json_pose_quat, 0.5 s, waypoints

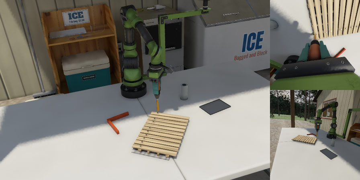R 322 49 931, 0 0 -100, 80 -60 0, 33. Camera 1477 -346 1622, -85 20 -49, 27 96 -8
{"arm": {"position": [0.322, 0.049, 0.931], "rotation": [0.001, 0.896, 0.445, 0.000], "gripper": 0.033}}

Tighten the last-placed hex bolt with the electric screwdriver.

{"arm": {"position": [0.330, 0.044, 0.922], "rotation": [0.001, 0.896, 0.444, 0.001], "gripper": 0.000}}
